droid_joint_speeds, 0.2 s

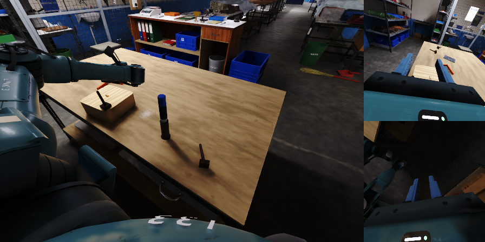R joints 129 65 -125 114 -75 85 -6, 401 -310 256, 0 0 -100, 77 -64 0, 24. L joints 110 72 -131 88 -160 106 113, 409 684 300, -12 99 -10, 99 12 -2, 60. Torso joints 389. Base. Head 34 42. Camera 98 47 563, 61 42 -67, 56 -83 0

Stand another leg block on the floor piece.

[0.00, 0.00, 0.00, 0.00, 0.00, 0.00, 0.00, 0.78, 0.18, -0.21, 0.26, 0.15, 0.63, 0.51, -0.69, 0.46, 0.000, 0.000, 0.000, 0.00, 0.00, 0.00]
